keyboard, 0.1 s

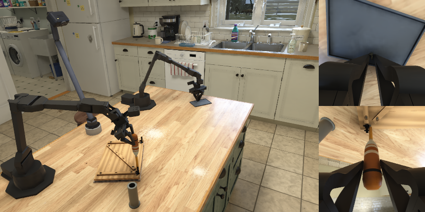R -141 582 849, 51 86 2, -4 0 100, 31. L 271 769 1660, 0 100 -1, -85 -1 -53, 9. Camera 784, -2 44 90, 100 5 0

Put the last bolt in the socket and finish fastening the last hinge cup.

R> x4 L> x1
